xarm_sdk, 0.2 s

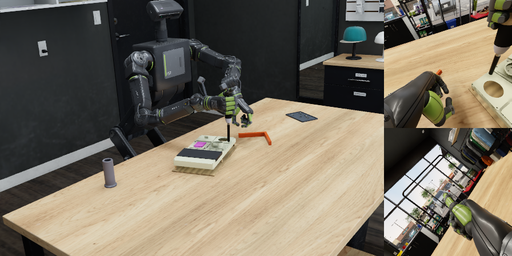R 699 -240 239, 80 59 8, 59 -81 9, 0, tips 66 95 80, 22 34 71, 5 29 65, -11 28 64, -28 40 72. L 612 -139 64, -3 -36 -93, -99 -14 8, 2, tips 18 -35 106, 18 -59 108, 7 -44 74, -10 -40 66, -21 -39 59. Base. Camera 1712 -1724 731, -62 71 -32, 76 64 -6
right.set_servo_cartesian([698.9, -240.4, 238.6, 48.7, -83.5, 167.5])
right.set_gripper_position(0)
right.move_thumb(65.5, 95.3, 79.7)
right.move_index(22.2, 33.7, 70.6)
right.move_middle(5.2, 29.0, 64.7)
right.move_ring(-10.8, 27.9, 64.0)
right.move_little(-27.9, 40.0, 72.1)
left.set_servo_cartesian([612.2, -138.8, 63.9, 174.9, -20.4, -80.3])
left.set_gripper_position(17)
left.move_thumb(17.9, -34.5, 106.0)
left.move_index(18.4, -59.3, 107.6)
left.move_middle(6.5, -43.6, 73.9)
left.move_ring(-10.2, -40.3, 66.0)
left.move_little(-21.4, -39.1, 59.2)
base.move(0.0, 0.0, 0.0)

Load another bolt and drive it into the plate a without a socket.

right.set_servo_cartesian([698.8, -240.5, 233.3, 42.8, -83.3, 173.3])
right.move_thumb(64.0, 95.6, 79.5)
right.move_index(22.0, 36.8, 65.4)
right.move_middle(5.1, 33.6, 58.7)
right.move_ring(-11.4, 30.3, 59.7)
right.move_little(-27.9, 40.0, 71.1)
left.set_servo_cartesian([612.3, -138.9, 63.7, 174.9, -20.4, -80.4])
left.set_gripper_position(15)
left.move_thumb(18.0, -34.6, 106.0)
left.move_index(18.3, -59.3, 107.5)
left.move_middle(6.5, -43.7, 73.9)
left.move_ring(-10.2, -40.2, 66.0)
left.move_little(-21.2, -39.2, 59.2)
